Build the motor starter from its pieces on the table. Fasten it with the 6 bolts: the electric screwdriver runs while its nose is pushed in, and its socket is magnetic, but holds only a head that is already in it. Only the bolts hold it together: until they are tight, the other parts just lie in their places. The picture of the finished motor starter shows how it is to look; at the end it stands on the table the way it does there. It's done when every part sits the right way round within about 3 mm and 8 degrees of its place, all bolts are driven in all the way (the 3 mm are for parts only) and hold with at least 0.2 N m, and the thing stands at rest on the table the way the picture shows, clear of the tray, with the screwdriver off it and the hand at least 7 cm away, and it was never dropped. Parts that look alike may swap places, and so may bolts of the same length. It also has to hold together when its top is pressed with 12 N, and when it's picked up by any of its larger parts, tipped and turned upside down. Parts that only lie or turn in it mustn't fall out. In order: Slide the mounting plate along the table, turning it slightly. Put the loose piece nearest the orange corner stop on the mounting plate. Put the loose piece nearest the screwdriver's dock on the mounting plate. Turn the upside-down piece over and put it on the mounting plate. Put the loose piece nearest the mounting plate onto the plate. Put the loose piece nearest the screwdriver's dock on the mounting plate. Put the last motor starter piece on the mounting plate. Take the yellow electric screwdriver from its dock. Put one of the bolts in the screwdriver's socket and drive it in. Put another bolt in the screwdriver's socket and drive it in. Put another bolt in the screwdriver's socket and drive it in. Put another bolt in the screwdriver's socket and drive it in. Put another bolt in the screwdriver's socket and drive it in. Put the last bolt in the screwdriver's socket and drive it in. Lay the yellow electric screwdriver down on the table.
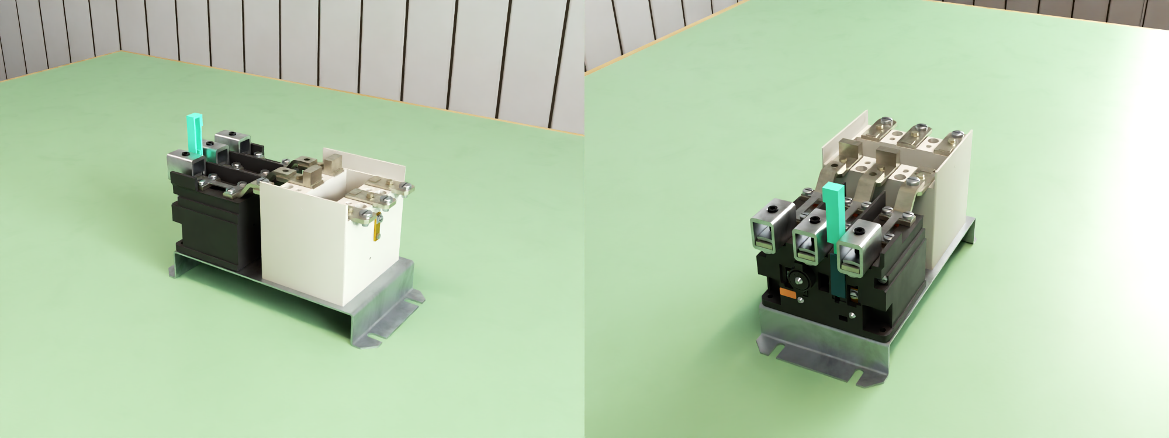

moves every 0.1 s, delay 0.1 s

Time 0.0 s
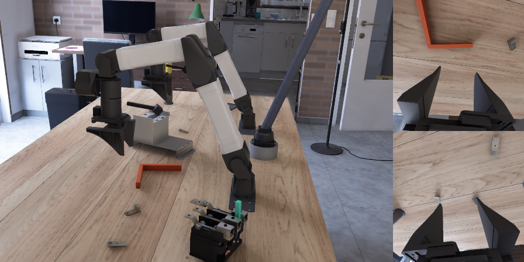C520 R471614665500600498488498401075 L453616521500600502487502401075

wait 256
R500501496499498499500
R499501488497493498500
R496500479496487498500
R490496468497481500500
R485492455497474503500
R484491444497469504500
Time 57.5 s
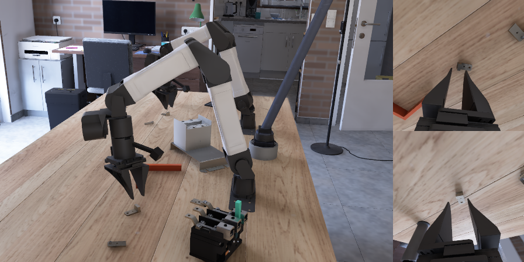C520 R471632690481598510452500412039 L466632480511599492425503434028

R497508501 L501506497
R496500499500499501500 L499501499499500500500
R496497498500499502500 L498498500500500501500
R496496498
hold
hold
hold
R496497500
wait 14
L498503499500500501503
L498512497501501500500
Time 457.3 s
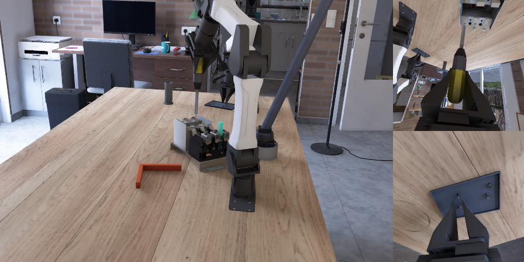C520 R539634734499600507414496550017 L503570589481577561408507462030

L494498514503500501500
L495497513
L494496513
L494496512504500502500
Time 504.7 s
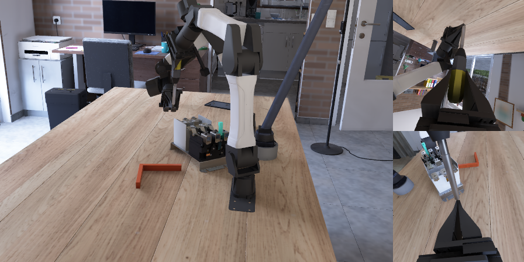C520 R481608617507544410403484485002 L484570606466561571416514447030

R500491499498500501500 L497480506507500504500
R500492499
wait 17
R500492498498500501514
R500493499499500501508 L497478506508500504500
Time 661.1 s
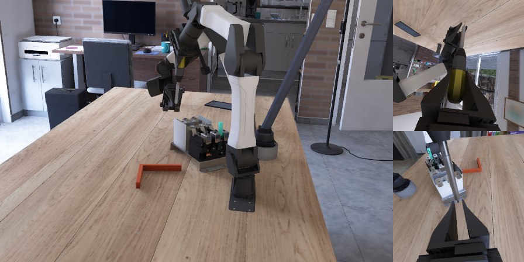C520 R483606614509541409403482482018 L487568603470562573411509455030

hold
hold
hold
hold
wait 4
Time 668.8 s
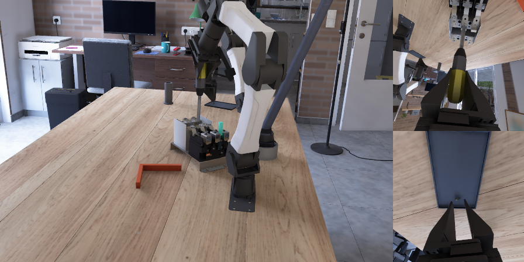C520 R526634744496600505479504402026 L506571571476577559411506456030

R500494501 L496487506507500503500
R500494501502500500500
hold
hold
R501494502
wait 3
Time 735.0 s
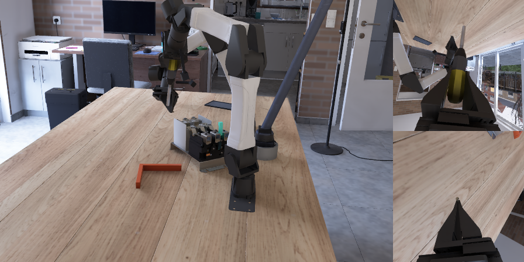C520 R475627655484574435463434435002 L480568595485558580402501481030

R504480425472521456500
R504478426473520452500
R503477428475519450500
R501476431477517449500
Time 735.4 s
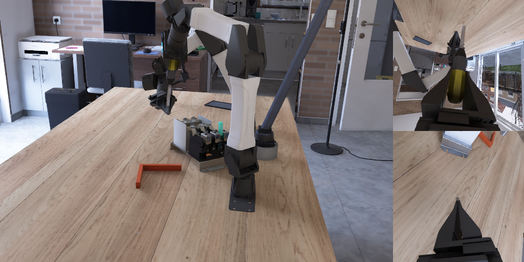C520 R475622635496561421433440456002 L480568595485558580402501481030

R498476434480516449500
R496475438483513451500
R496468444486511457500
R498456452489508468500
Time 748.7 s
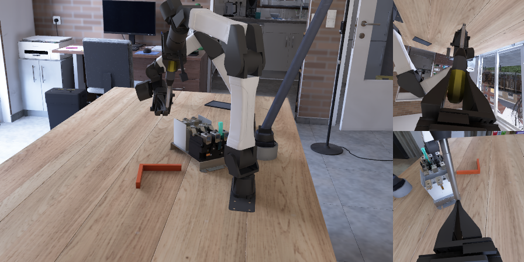C520 R476608607515540410405482476002 L480570596486559580402501481030

hold
hold
hold
hold
hold
hold
hold
hold
hold
R501490498497500500500
R502486497496501499500 L497481505507501505500
R502482496494501498500 L497482505
R502478496492502497500 L498485505506501504500
R502475495491502497500 L498487505505501504500
R502473495490502496500 L498488505
R501476496491502497500
R501483497495501499500 L498485505
R501489498497501500500 L497482506506501505500
R501490498497501501500
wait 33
R500489498
R497486500496503504500
R494483502495506507500
R495485503495507506500
R498488502495507505500
R499489502
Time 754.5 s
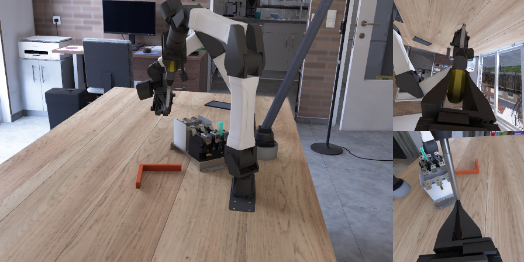C520 R476608608512540409404481479002 L480570596486559580402501482030

R499491502496505502500
hold
L496482505506500505500
hold
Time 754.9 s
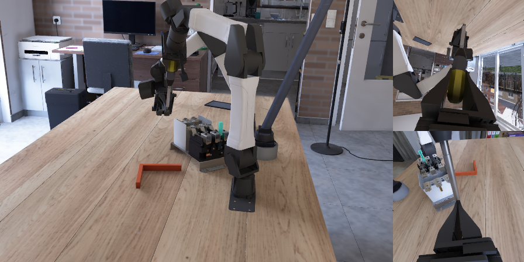C520 R476607608509539408403481482002 L480570596486559580402501482030

R498493502
R499498502499501502500
R500502501501500500500
R500503501
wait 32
R499502501501500501515
R499500501500500501508 L497479506507501506500
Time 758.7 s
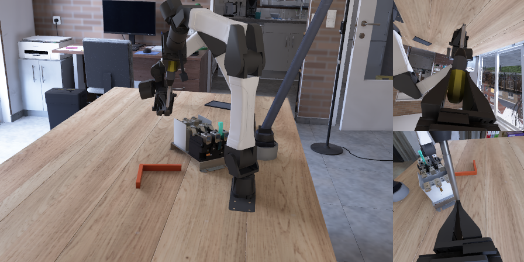C520 R476607608510538408403482482003 L480570596486559580402501482030

R500498500500500501505 L497477506508501506500
R500497500
L497477506
hold
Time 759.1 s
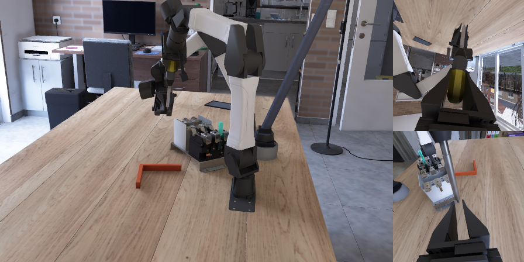C520 R476607608510538408403482482018 L480570596486558580402501482030

hold
hold
hold
hold
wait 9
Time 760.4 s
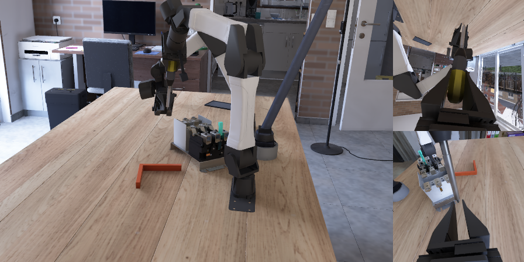C520 R476607608510538408403482482018 L480570596486558580402501482030

hold
hold
hold
hold
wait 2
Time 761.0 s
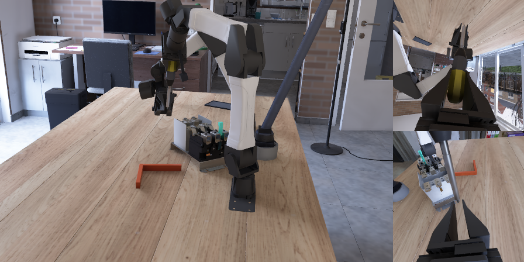C520 R476607608510538408403482482018 L480570596486558580402501482030

hold
hold
hold
hold
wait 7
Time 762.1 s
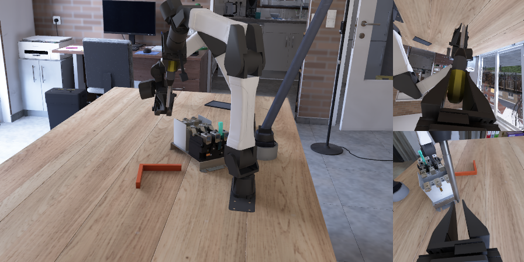C520 R476607608510538408403482482018 L480570596486558580402501482030

hold
hold
hold
hold
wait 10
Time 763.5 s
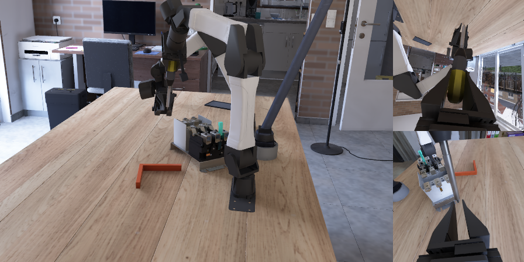C520 R476607608510538408403482482018 L480570596486558580402501482030

hold
R500499501 L498475505
R499505505502500499500 L502467499509501506500
R499509509504499498500 L505460493
R500508513504500498500 L507459491509500504500
R499506518503501498500 L509459488508498503500
R497505523503502499500 L512458482505493502500
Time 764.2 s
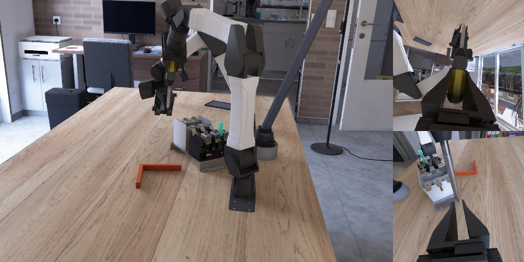C520 R476608609510539409403482482018 L480569595486559579402502481030

R495504526502503499500 L517462473502488501500
R494504523 L526473461496482498500
R495504518502502499500 L535484449492478495500
R498504511 L542487443490476493500
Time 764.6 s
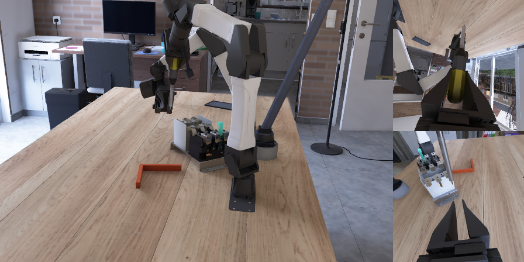C520 R475608615506539408403481486018 L483567590483562577403504475030

L543489440491476493500
L537491443493477495500
L527494451495479497500
L514501467498483500500
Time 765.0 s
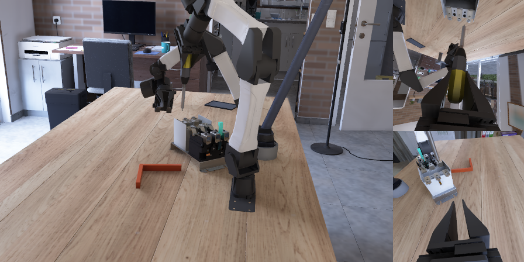C520 R474607617505539408403481487018 L496563574473570566411507456030

L502506481
L494510491
L491510497501495503500
L491503501503497504500
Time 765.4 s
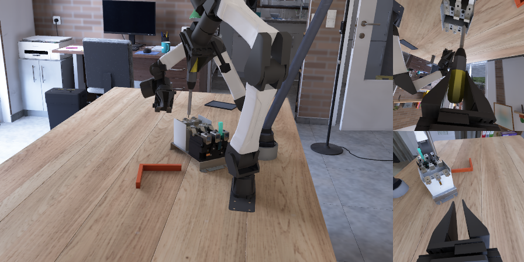C520 R474607617505539408403481487018 L499567567469575559416507447030

L491495503
hold
R500504503 L490485505508498507500
R500500501501500500500 L492486505507498506500
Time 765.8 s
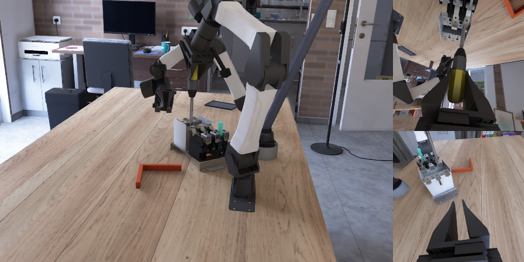C520 R474607617505539408403481487018 L499571566471577556416507446030

R501497500500500501500 L493487505506498505500
R501496499
hold
hold
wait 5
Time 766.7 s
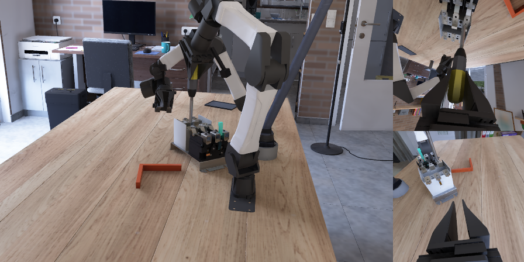C520 R474607617505539408403481486018 L499571566471577557416507446030

hold
hold
hold
hold
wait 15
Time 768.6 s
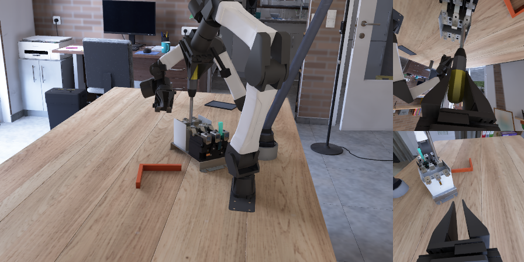C520 R474607617505539408403481486018 L499571566471577557416507446030

hold
hold
hold
hold
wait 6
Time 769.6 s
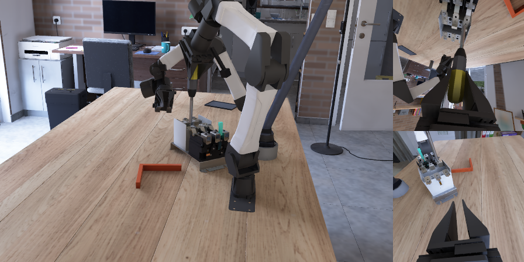C520 R474607617505539408403481486018 L499571566471577557416507446030

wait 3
L490487503504500507500
L488487502503501510500
L491487503504501508500
L494487505505501506500
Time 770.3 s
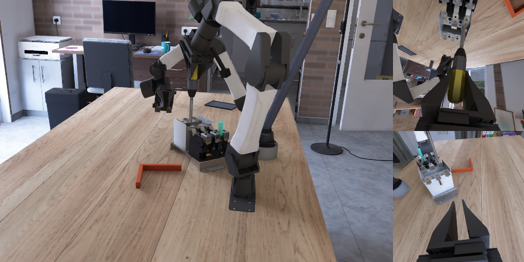C520 R474607617505539408403481486018 L499571566470577556415506447030

L495487506506500504500
hold
hold
L495486506
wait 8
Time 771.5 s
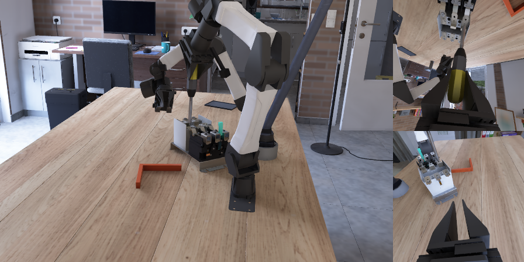C520 R474607617505539408403481486018 L499571566470577556415506447030

hold
hold
hold
hold
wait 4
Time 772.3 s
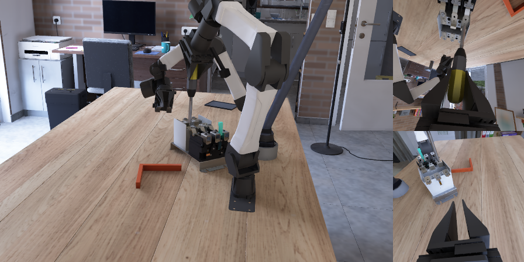C520 R474607617505539408403481486018 L499571566470577556415506447030

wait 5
L495487507
L494490508505500504500
L493492510504500503500
L492494511
L492495511503500502500
L492496511
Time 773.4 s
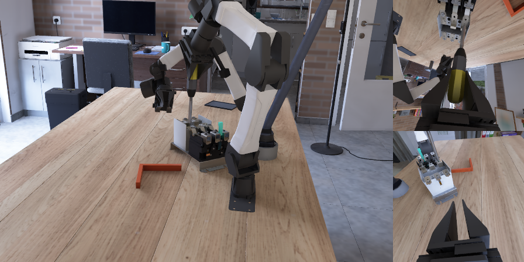C520 R474607617505539408403481486018 L499571566471578556415506447030

L492495511
L492495511504500502500
L492497510503500502500
L493501509501500501500
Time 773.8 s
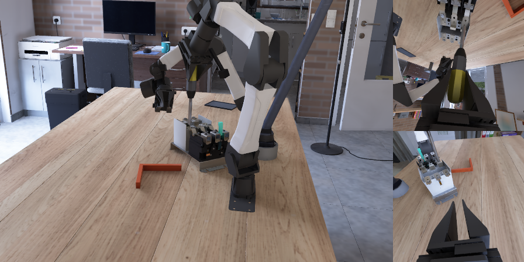C520 R474607617505539408403481486018 L498572567471578555415506447030

L495503507500500500500
L496502505500500500500
L496499504
L497496503503500501500
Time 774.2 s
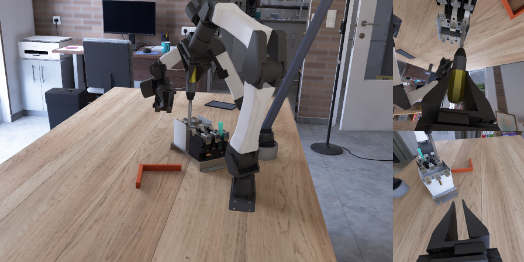C520 R474607617505539408403481486018 L498574568472580553415506447030

L497493503503500502500
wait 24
L498497502502500501500
L500502499499500500500
L502508496496500497500
L505515492492500495500
L508522487489500492500
L511528482485499490500
L512531480483499488500
L514534478482499487500
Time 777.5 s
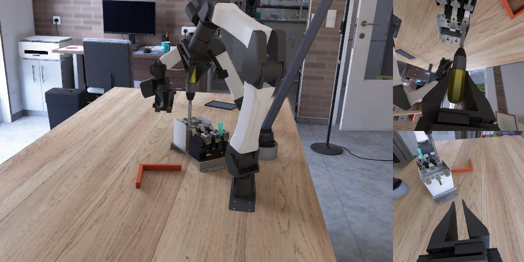C520 R474607617505539408403481486018 L498574567472580553415505447030

hold
L515532477
L515532477
L515533477
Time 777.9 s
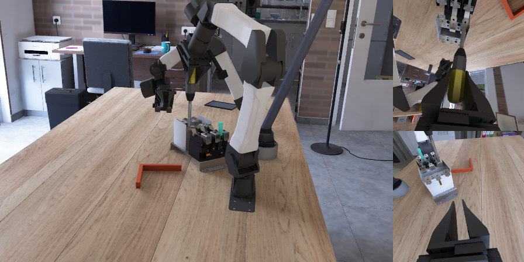C520 R474607617505539408403481486018 L497575568473581552415505447030

hold
hold
hold
hold
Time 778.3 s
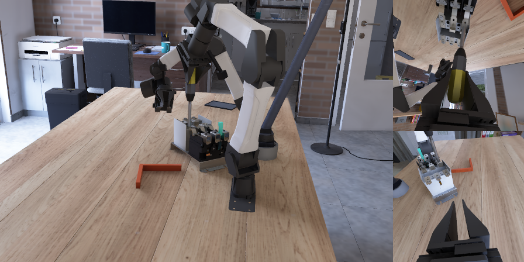C520 R474607617505539408403481486018 L497575568473581552415505447030

hold
L515532476
hold
hold
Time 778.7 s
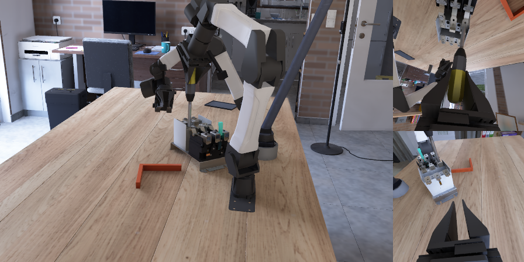C520 R474607617505539408403481486018 L497576568473581552415505447030

hold
L516531477
hold
L516532477
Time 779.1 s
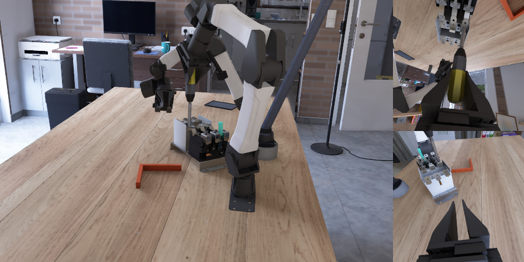C520 R474607617505539408403481486018 L497576568473581552415505447030

hold
hold
hold
hold
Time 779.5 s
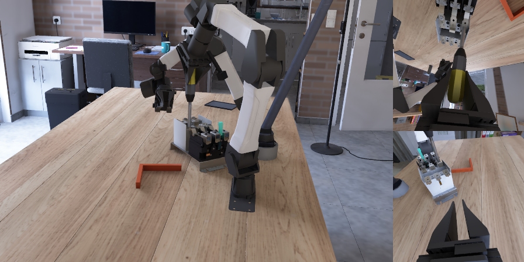C520 R474607617505539408403481486018 L497576568473581552415505447030

hold
L516532477
hold
hold
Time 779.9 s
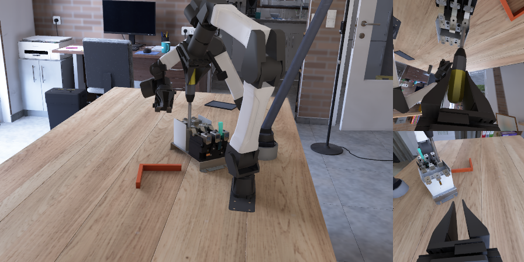C520 R474607617505539408403481486018 L497576568473581551415505447030

hold
hold
L515532477
hold
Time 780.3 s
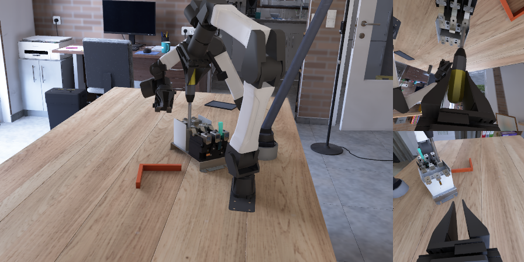C520 R474607617505539408403481486018 L497576568473581551415505447030

hold
hold
L516532477
hold
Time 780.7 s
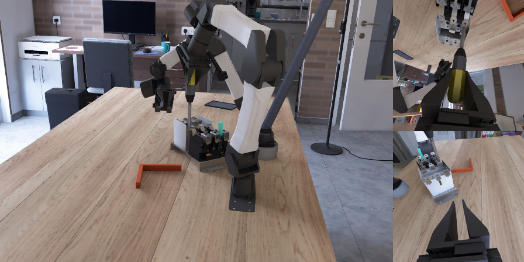C520 R474607617505539408403481486018 L497576568473581551416506446030

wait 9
L515531478
L511525483487500491500
L506517489491500494500
L502507495496500498500
L498498500501500501500
L497486502506500505500
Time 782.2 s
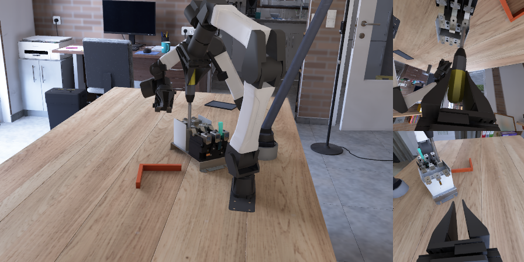C520 R474607617505539408403481486018 L497576568472581552416506446030

L497476503510500508500
L498471504512500509500
L498467503513500510500
L499465501514500511500
